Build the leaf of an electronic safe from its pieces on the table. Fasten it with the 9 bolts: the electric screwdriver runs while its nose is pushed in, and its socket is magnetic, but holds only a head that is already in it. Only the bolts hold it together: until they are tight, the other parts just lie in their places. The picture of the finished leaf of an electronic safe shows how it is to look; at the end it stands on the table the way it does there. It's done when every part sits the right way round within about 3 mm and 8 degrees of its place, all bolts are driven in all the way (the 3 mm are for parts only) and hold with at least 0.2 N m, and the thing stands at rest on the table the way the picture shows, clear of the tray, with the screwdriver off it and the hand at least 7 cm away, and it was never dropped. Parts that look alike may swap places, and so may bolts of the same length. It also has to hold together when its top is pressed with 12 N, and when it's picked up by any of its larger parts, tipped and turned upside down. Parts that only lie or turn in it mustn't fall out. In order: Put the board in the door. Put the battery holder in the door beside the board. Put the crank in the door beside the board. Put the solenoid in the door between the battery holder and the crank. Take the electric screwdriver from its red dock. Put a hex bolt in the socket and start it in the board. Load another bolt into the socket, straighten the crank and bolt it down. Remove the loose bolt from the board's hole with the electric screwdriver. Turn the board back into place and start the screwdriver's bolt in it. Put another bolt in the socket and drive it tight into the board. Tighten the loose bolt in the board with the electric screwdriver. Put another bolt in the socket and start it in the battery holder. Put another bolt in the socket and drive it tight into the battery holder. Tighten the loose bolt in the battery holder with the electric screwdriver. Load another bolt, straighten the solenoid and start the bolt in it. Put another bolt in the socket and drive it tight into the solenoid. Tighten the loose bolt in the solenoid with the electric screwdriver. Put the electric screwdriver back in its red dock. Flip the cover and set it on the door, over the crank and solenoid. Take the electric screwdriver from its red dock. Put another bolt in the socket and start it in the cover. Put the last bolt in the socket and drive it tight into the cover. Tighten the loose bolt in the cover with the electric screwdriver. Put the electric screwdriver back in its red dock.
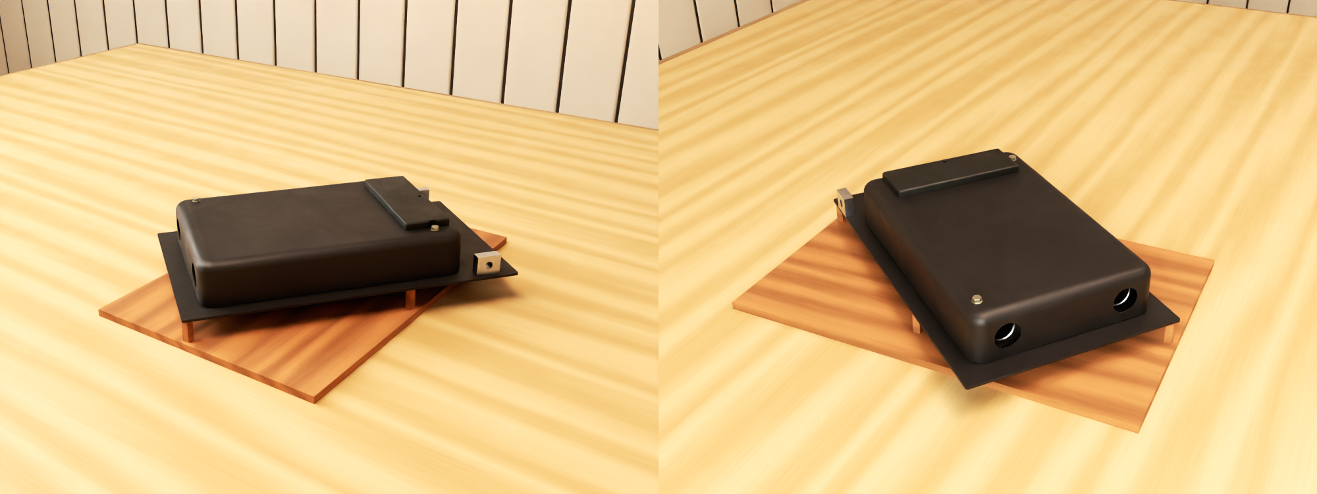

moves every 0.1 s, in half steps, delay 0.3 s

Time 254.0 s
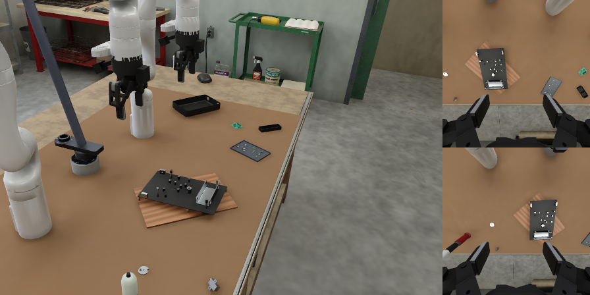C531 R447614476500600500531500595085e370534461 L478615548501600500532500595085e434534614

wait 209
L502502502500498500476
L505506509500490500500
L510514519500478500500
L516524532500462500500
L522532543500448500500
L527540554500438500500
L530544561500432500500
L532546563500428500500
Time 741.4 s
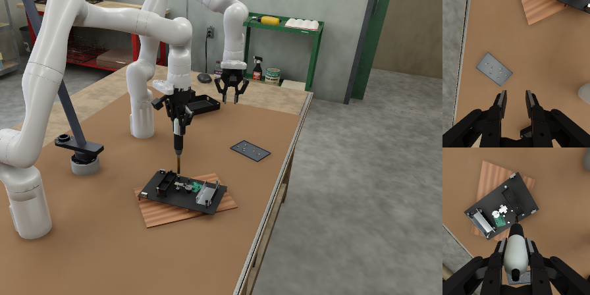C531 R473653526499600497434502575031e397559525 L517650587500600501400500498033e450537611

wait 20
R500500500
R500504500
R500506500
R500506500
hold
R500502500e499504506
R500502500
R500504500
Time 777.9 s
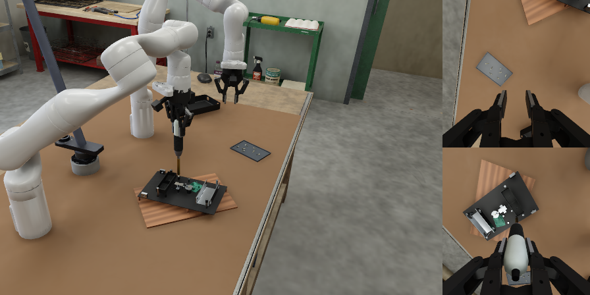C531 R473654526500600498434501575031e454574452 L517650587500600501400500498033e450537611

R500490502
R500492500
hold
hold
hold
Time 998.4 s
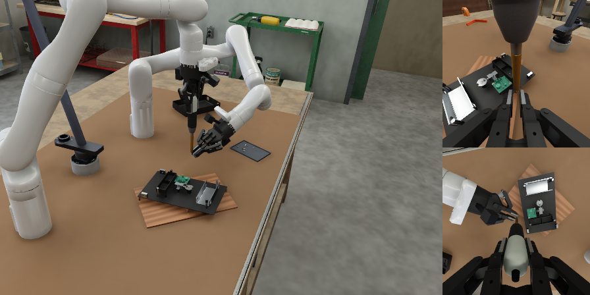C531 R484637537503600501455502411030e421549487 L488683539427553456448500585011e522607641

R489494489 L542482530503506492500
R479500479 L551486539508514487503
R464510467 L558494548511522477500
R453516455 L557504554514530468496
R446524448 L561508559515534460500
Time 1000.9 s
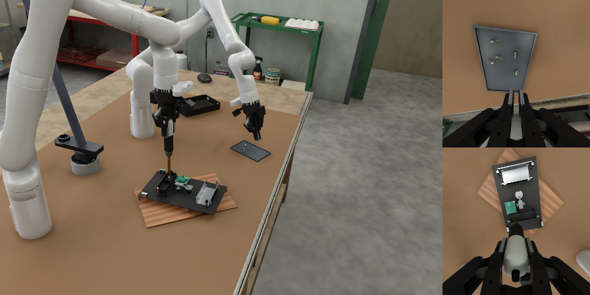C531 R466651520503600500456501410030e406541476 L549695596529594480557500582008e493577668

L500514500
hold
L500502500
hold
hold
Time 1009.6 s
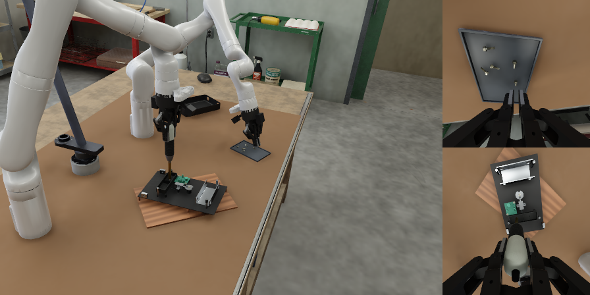C531 R467656520502600500456501410030e408541477 L549702596529594480557500582008e497580668

R500502498
R500502500
hold
hold
hold
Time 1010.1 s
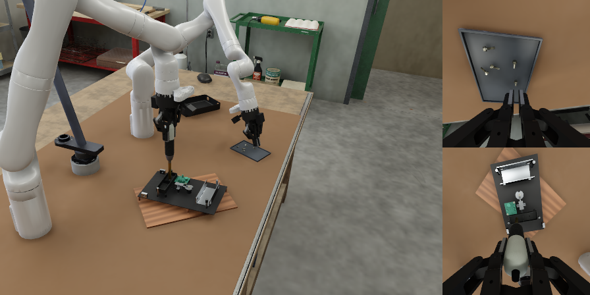C531 R467655520502600500456501410030e408541477 L549702596529594480557500582008e497580668

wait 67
L500502500500502500500
L500506500500506500500
L498510500500506500500
L498512500
L498512500
L500508500
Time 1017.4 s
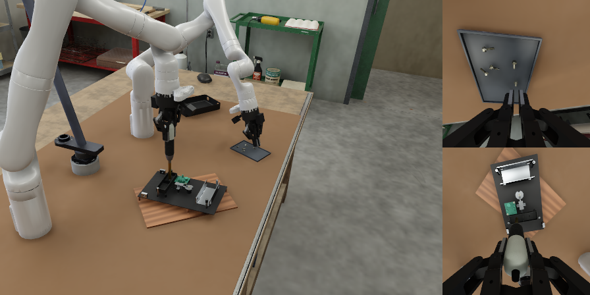C531 R467655520502600500456501410030e408541477 L549702595529594479558500581008e497581668

L500504500
L500504500
L500504500
L500504500
L500504498
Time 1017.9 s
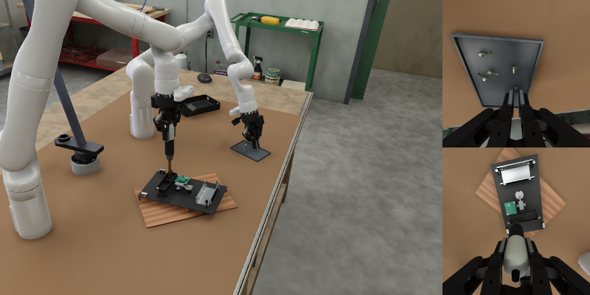C531 R467655520502600500456501410030e408541477 L549704595528594479559500580008e498582668

L500506500
R500498500 L500500500
hold
hold
hold
hold
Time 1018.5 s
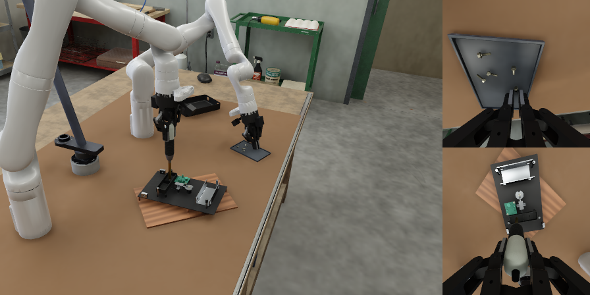C531 R467655520502600500456501410030e408541477 L549705595528594479559500581008e498583668

hold
hold
hold
L500500500500500500495
hold
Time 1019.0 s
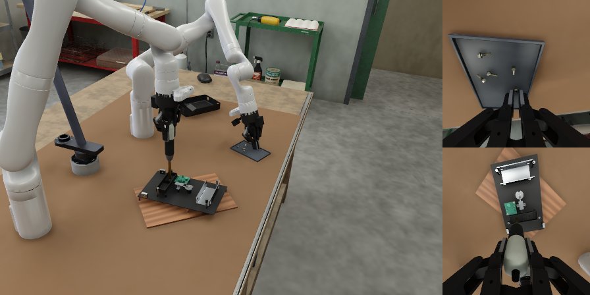C531 R467655520502600500456501410030e408541477 L549705595528594479559500580008e498583668

hold
hold
hold
hold
hold
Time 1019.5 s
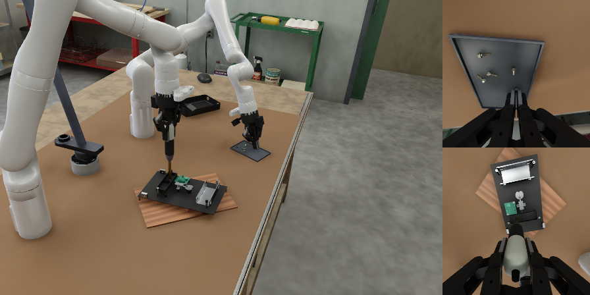C531 R467655520502600500456501410030e408541477 L549705596528594479559500581002e498583668

hold
hold
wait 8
R500496500 L500496500
R500492500 L500492500
R502480500 L500478500
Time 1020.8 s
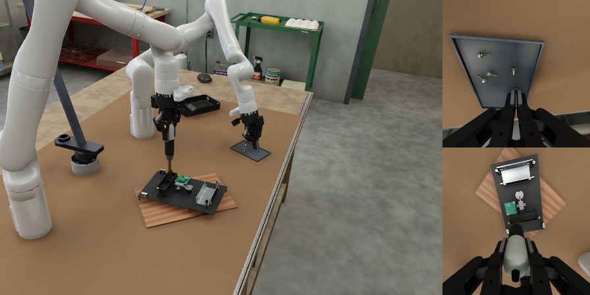C531 R467655520502600500456501410030e408541477 L549705595528594479559500580002e498583668

R504466503 L498464498502500502500
R511452511 L495448493503496504500
R517444522 L487446488505492509500
R533436537 L475450476510484517500
R544434546 L462462465517474526500
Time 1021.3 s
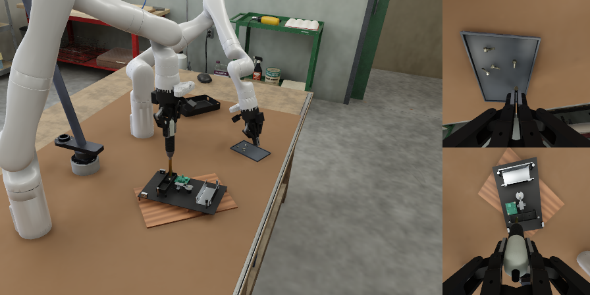C531 R467651520503600500456501410030e407541477 L548700595528594480559500581002e496580668

R552438551 L450470451520468535500
R550446551500500498500 L445476446519464541500
R541466542 L439482443516462545500
R530484530 L437484443516460547500
R518502517 L437484443514460548500
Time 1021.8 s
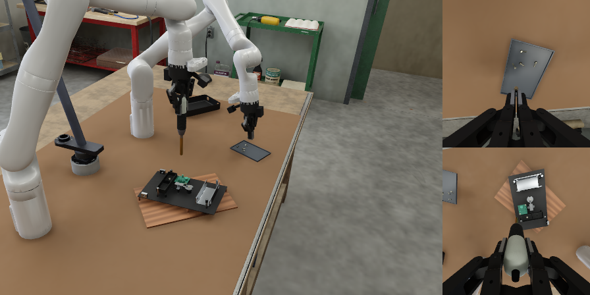C531 R477634531502600500456501410030e413544482 L540689587510599494541501591002e497572655

R507510507 L439482441510462548500
R499510504 L439484441506462547500e546556460
R500504502 L439484441502460549500
R500500500 L439484440498460548500
L439482440494460548500
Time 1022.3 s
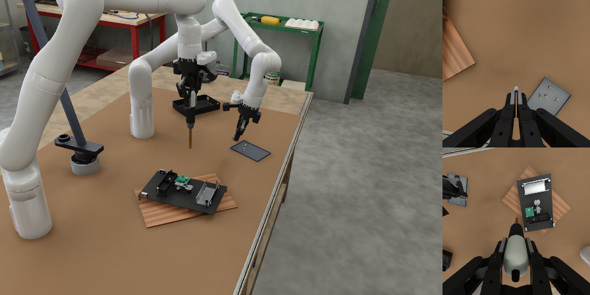C531 R482633536503600500456502410030e419548487 L524684572470596501507501600002e509578635

R500500498 L441480440490460547500
L443482442488460547500
L443486442484462544500
L443490442483464538500
L444500448486472530500
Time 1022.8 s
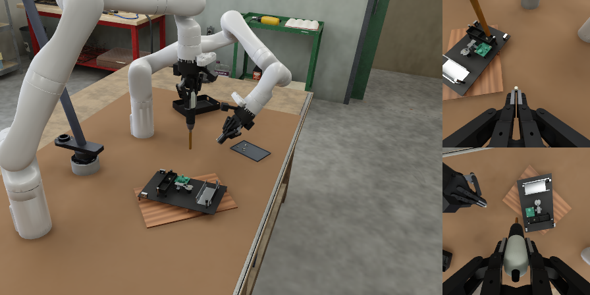C531 R482633536503600500456502410030e419548487 L509678557437576481471500596002e517591633

L446510454489480521500
L448520465494488513500
L457524472
L466524479
L474520484
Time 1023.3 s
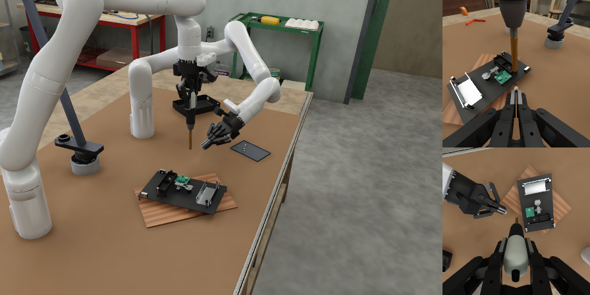C531 R482633536503600500456502410030e419548487 L495678543427553457449500586002e520603642

L485512492
L492506497
hold
hold
hold
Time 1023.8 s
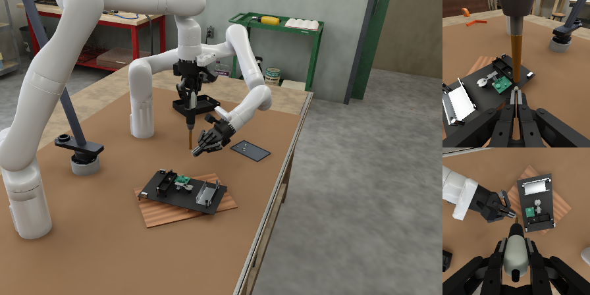C531 R482633536503600500456502410030e419548487 L488683539427552456448500585002e522606641

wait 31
R504500503
R505502505
R505506505
R505508505
R504508503
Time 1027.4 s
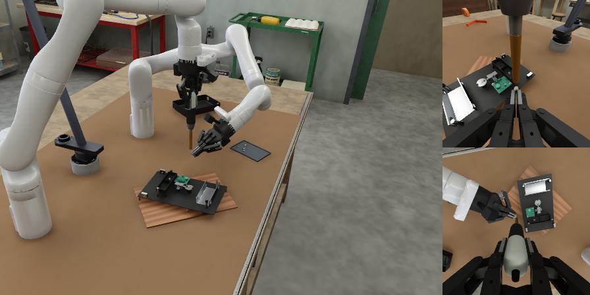C531 R483634536503600501456502410030e419548487 L488683539427552456448500585002e522606641

R502506502
R500502500
R500502500
R500502500
R500502500
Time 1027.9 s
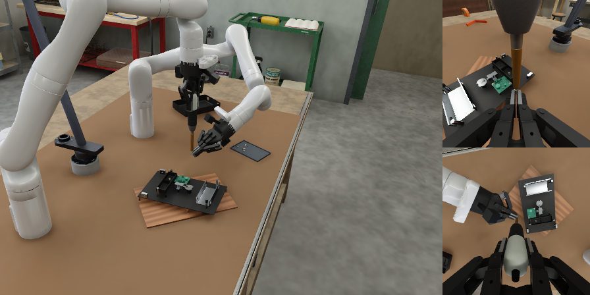C531 R484636537503600500456502410030e420549488 L488683539427552456448500585002e522606641

R500502500
R500502500
R500504500
hold
R500498500 L500498500
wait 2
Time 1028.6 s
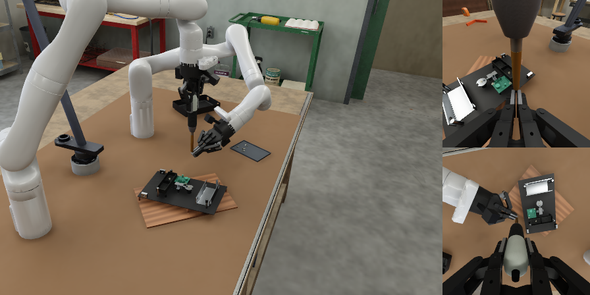C531 R484637537503600500456502410030e420549488 L488683539427553456448500585002e522606641

hold
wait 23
R500500500500506500500
R500498500500520500500
R500498500500532500500
R500500502500536500500
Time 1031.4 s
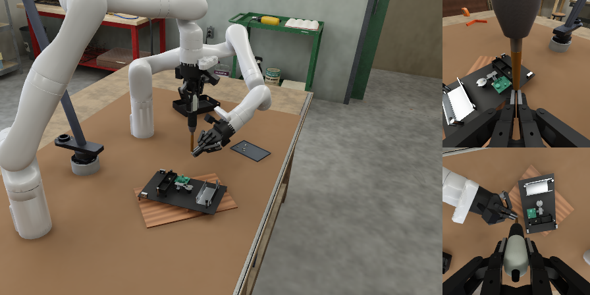C531 R484636537503600500455502411030e420549488 L488683539427552456448500585002e522606641

R500500500500536500500
R500500500500536500500
R500500500500536500500
R500498502500536500500
R502498500500536500500
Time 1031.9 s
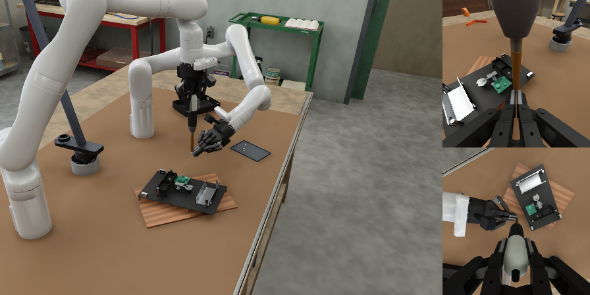C531 R484636537503600500431502427030e420549490 L488683539427552456448500585002e522606641

R500500500500536500500
R500500500500536500500
R500498502500536500500
R500496500500536500500
R502498502500536500500
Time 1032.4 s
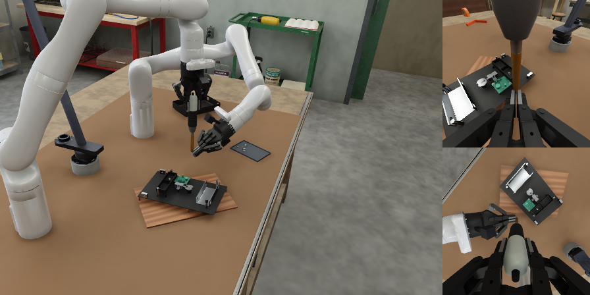C531 R484637537503600498411502454030e419550492 L488683539427552456448500585002e522606641

R502498500500536500500
R502500500500536500500
R500500500500536500500
R500500500500528500500
hold
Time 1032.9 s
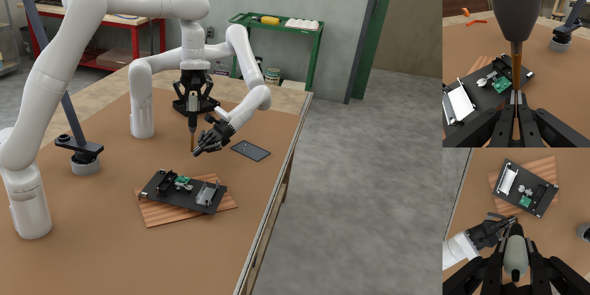C531 R484637538502600497401501485030e419551495 L488683539427552456448500585002e522606641

hold
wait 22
L500500500500500500514
L500500500500500500505
hold
hold
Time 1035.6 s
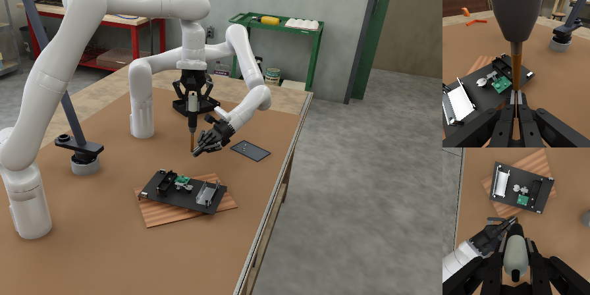C531 R484637538501600497400501501030e418551496 L488683539427552456448500585002e522606641

hold
hold
hold
hold
hold
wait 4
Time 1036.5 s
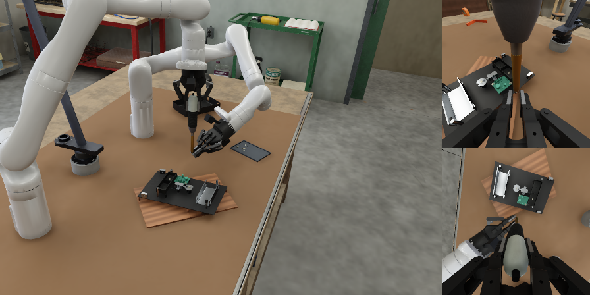C531 R484637538502600497400502501030e418551496 L488683539427552456448500585011e522606641

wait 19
L504498503
R500496500 L507496505
R498492500 L517488510
R496490497 L526482518500502498500
R490492487 L541480528503506492500
R481498473 L545484538508514487503
R470506456 L550494549511522477500
R461512444 L549502557514530470497
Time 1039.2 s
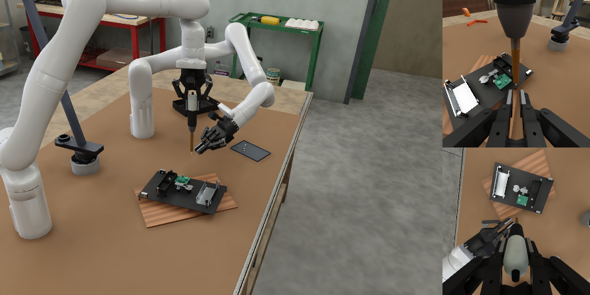C531 R484636537502600497400502501030e418551496 L492680542428553456449500586011e521605642

R454516435 L550510563515536462500
R450518433 L552514565514540457500
R451518431 L552516565512540455500
R452520433 L552514567510540455500
R457524442502500500500 L552514565506540454500
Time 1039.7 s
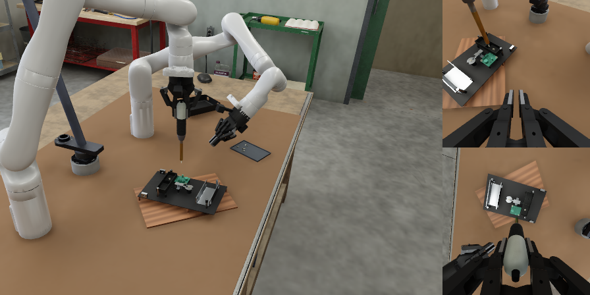C531 R474639524502600498400502501030e409544487 L505680556436574479470501595008e518594637

R466530455 L554514566502540454500
R478532471 L554512566498540453500
R488528484498500502500 L554510564496538453500
R497522494 L554510564492538453500
R500516498 L554512564488538454500
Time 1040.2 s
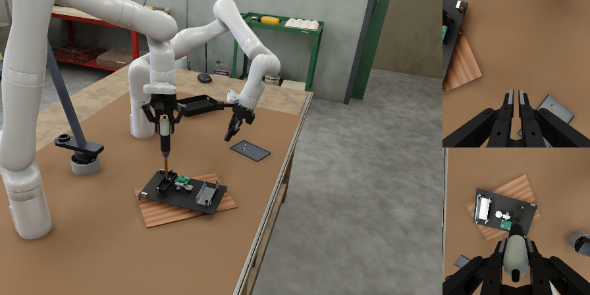C531 R464646509502600499400502500030e398538477 L518683573468595500506501600008e510580636

R500510500 L554510566486540456500e440472589
R500506500 L550510563483538457500
L547512557481536461500
R500500500 L540516550480532467500
L529526538483524476500
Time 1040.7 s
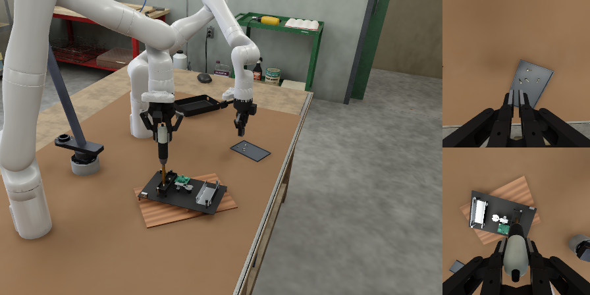C531 R463652508501600498400501501030e399538477 L532686590507600496540500592008e496569652

L519534525488516482500
L509540511493508491500
L501544504
L498542500
L500534498
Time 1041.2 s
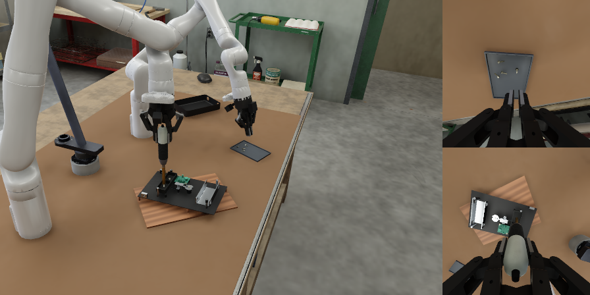C531 R463652508501600498400501501030e399538477 L540693601527594480560500580008e486572672

L500524500
L500516500
hold
hold
hold
